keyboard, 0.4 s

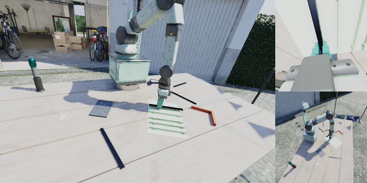R 184 422 644, 0 100 0, -10 0 -99, 14. Camera 451, 5 47 88, 99 -11 0

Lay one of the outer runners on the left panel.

> f1 s1 x3
